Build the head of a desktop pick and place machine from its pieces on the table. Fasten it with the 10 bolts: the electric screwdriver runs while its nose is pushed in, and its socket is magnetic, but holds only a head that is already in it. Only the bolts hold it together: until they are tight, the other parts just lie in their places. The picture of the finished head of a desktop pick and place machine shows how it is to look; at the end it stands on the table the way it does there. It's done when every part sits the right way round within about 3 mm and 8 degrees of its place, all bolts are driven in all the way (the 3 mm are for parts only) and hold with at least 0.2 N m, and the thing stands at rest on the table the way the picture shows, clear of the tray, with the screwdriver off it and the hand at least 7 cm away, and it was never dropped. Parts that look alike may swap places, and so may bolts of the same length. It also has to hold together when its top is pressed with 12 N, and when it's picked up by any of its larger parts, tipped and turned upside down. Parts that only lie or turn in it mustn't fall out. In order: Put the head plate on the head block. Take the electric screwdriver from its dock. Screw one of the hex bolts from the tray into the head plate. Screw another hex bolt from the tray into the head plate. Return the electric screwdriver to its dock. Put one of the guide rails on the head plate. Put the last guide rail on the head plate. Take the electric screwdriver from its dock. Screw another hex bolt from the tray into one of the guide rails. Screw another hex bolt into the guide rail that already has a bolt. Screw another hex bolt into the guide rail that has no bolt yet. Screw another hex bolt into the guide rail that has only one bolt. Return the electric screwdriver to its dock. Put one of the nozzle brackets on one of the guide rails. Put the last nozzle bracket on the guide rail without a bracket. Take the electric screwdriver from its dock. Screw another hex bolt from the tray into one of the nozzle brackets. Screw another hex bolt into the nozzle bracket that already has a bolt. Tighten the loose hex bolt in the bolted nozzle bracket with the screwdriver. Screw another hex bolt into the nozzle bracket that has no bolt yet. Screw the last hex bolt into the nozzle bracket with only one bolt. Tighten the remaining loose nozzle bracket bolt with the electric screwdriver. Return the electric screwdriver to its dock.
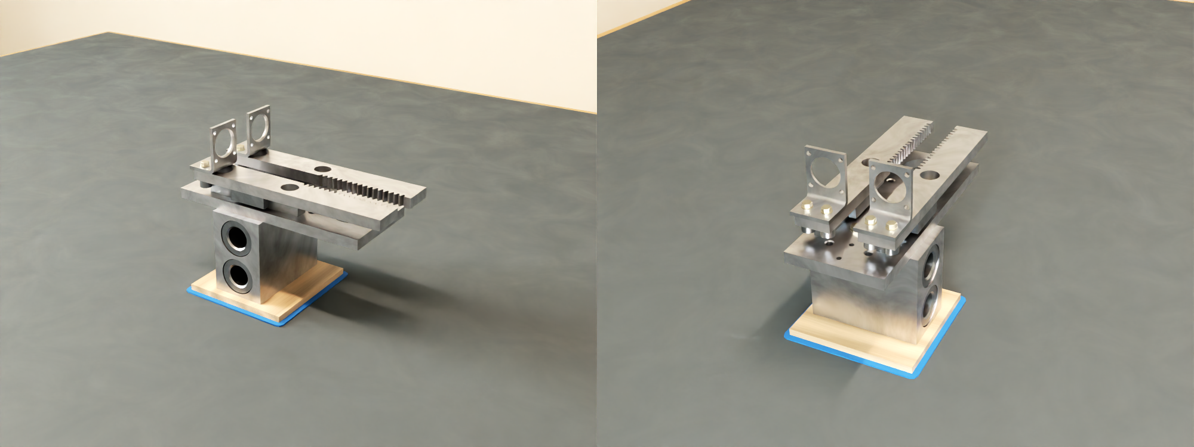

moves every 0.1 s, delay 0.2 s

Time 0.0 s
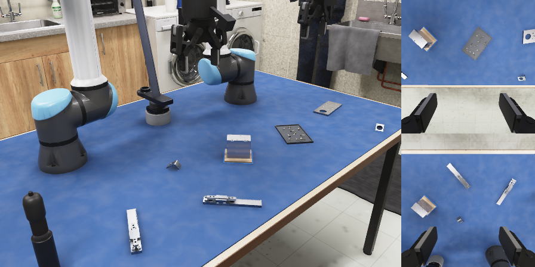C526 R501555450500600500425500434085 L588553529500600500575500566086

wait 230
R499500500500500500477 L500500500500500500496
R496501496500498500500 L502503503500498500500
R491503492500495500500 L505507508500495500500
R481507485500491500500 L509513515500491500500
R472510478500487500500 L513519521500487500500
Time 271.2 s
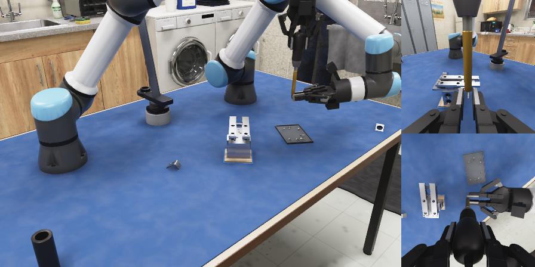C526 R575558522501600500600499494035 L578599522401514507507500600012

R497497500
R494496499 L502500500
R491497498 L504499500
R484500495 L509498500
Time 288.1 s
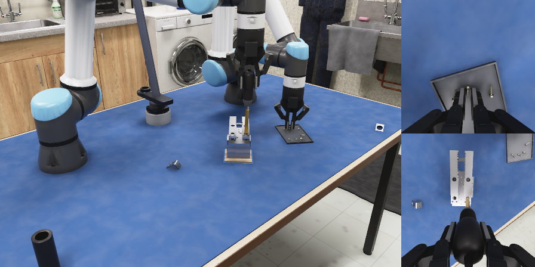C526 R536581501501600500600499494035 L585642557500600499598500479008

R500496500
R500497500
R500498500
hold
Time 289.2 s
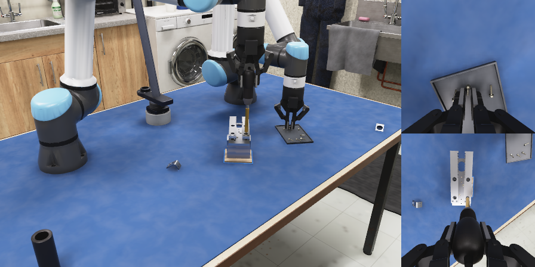C526 R536580501501600500600499494035 L585642557500600499598500479008

hold
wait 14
R500499501
R501499502499500501500
R501500502
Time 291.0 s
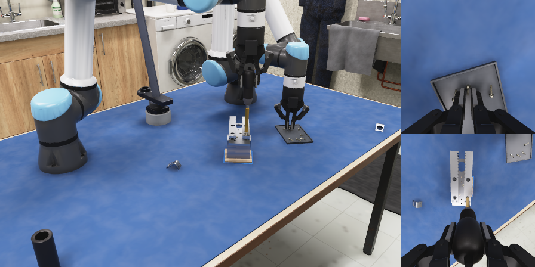C526 R536580501501600500600499494035 L585642557500600499598500479008

hold
R500502501
R500503501
R500503500
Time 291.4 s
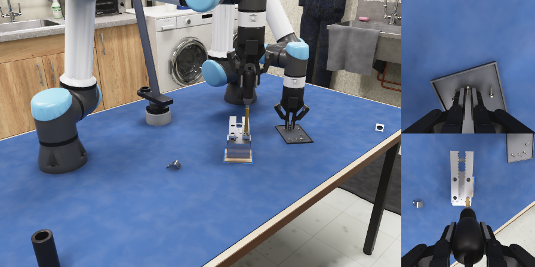C526 R536581501500600499600500494035 L585642557500600499598500479008

R500502500
R500502500
hold
hold
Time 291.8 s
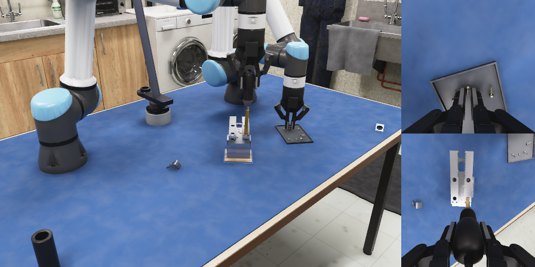C526 R536582501500600499600500494035 L585642557500600499598500479008

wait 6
R500501500
R500504500
R500505500
R500504500
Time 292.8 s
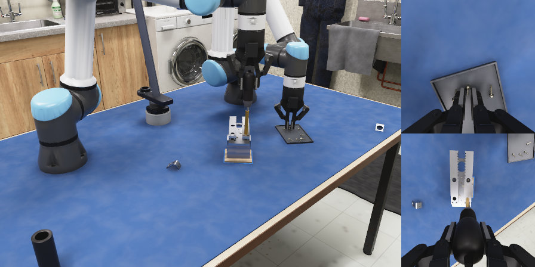C526 R536583501500600499600500494035 L585642557500600499598500479008

R500504500
hold
hold
hold
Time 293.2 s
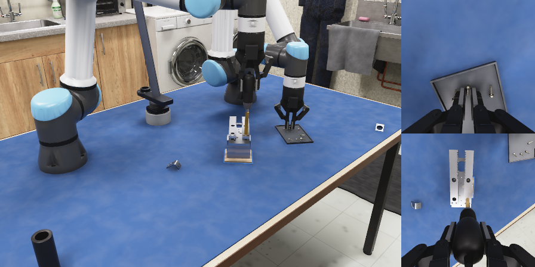C526 R536584501500600499600500494035 L585642557500600499598500479008

hold
R500504500
hold
R500504500
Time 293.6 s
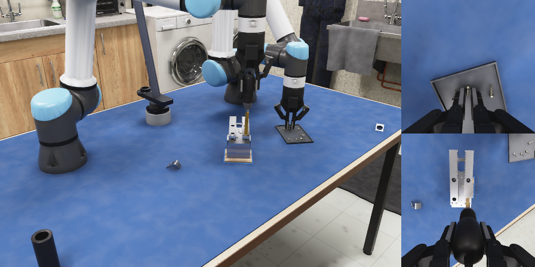C526 R536584501500600499600500494035 L585642557500600499598500479008

L500501500500500500497
R500504500
R500504500
hold
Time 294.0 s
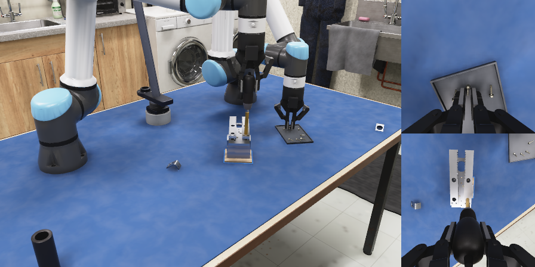C526 R536584501500600499600500494035 L585642557500600499598500479002

R500504500
hold
hold
R500504500
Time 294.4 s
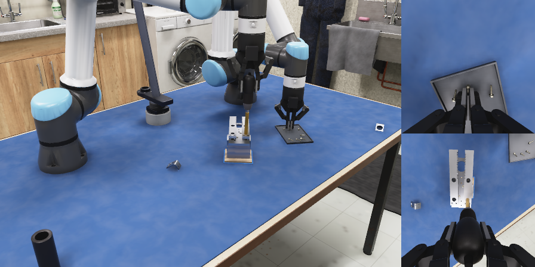C526 R536585501500600499600500494035 L585642557500600499598500479002

hold
hold
hold
R499504500
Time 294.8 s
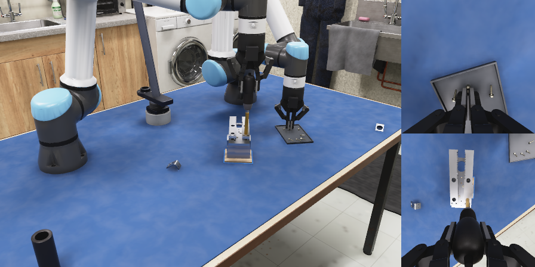C526 R536585501500600499600500494035 L585642557500600499598500479002

hold
R500504500
hold
hold
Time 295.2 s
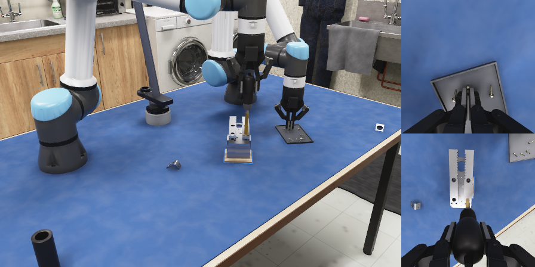C526 R536585501500600499600500494035 L585642557500600499598500479002

R500504500
hold
hold
R499504500
